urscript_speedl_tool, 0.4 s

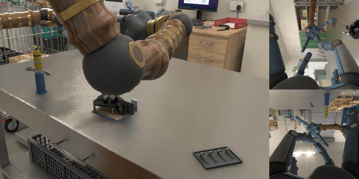R -77 198 1045, -74 18 64, -55 -71 -44, 13, tips 0 -16 162, 134 0 167, 0 17 163, -133 0 168. L -179 187 1140, 77 0 -64, -45 71 -54, 40, tips 0 34 179, 146 0 157, 0 -26 179, -140 0 163. Base. Camera 488, 0 37 93, 100 -1 0

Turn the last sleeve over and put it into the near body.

speedl(in_tool([-0.033, 0.018, 0.092, -0.33, -0.24, -0.05]), a=5) # right
rq_move(255) # right
set_thumb([0.000, 0.000, 0.000]) # right
set_index([0.000, 0.000, 0.000]) # right
set_middle([0.003, -0.004, -0.003]) # right
set_ring([0.000, 0.000, 0.000]) # right
speedl(in_tool([-0.002, -0.001, 0.083, 0.00, 0.00, 0.00]), a=5) # left
rq_move(249) # left
set_thumb([0.000, -0.040, -0.020]) # left
set_index([-0.019, 0.000, 0.014]) # left
set_middle([0.000, 0.060, -0.032]) # left
set_ring([0.012, 0.000, 0.012]) # left
set_base([0.000, 0.000, 0.000])
